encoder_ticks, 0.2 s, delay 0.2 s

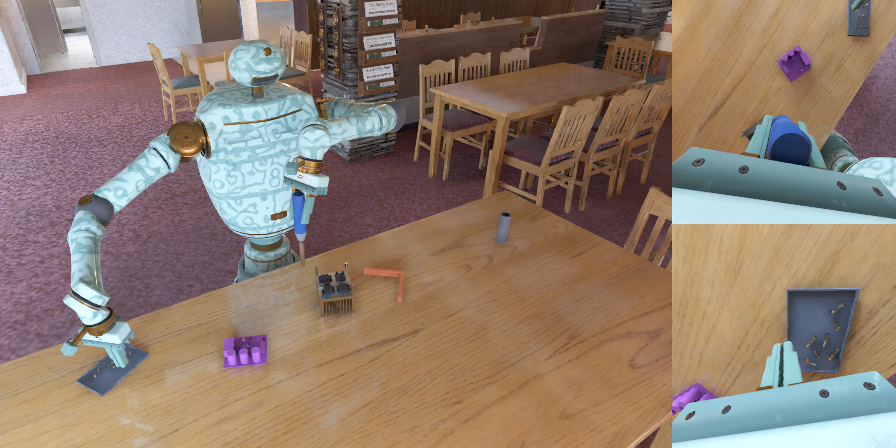R joints 41 67 -42 67 108 -91 63, 439 -565 55, 2 10 -100, -70 -71 -8, 3. L joints 110 12 -89 93 124 -87 37, 470 -69 332, 12 -32 -94, -94 -35 0, 32. Torso joints 319. Base. Camera 1409 -492 930, -74 42 -52, 50 86 -2
2514,2815,1567,2811,3276,1010,2766,3,3304,2182,1034,3102,3459,1056,2472,32,319,0,0,2048

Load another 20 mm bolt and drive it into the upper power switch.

2454,2845,1590,2944,3432,1075,2927,0,3317,2168,1039,3091,3471,1050,2480,0,319,0,0,2048
